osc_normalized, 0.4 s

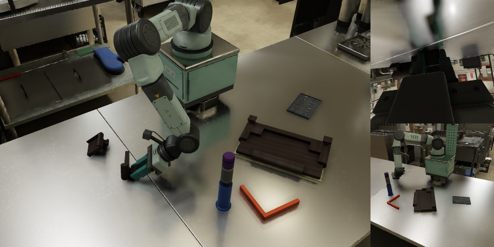R 246 -423 20, -39 -67 -63, 87 -50 0, 28. Camera 972 -709 882, -63 42 -65, 56 83 0

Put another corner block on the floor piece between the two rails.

[0.002, 0.002, 0.031, 0.000, 0.000, 0.000, 1.00]
